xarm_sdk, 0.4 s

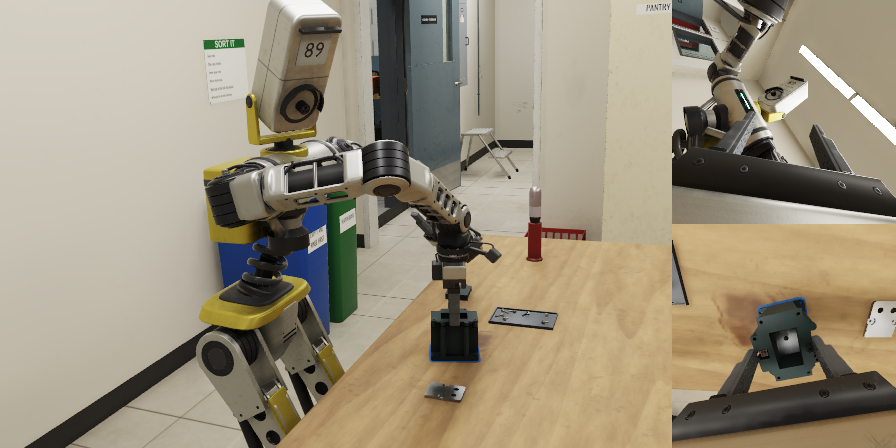R 388 68 92, 0 0 -100, 31 -95 0, 74. L 284 208 301, -30 -64 70, 30 64 71, 75. Base. Camera 789 -1313 667, -42 87 -25, 90 42 -6
right.set_servo_cartesian([387.7, 68.5, 92.5, 179.8, 0.3, 18.0])
right.set_gripper_position(575)
left.set_servo_cartesian([283.8, 208.4, 301.3, 45.2, 0.1, -24.8])
left.set_gripper_position(582)
base.move(0.0, 0.0, 0.0)

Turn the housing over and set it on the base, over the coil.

right.set_servo_cartesian([387.1, 69.0, 88.7, 179.8, 0.2, 18.0])
right.set_gripper_position(478)
left.set_servo_cartesian([283.9, 208.4, 301.2, 45.3, 0.0, -24.8])
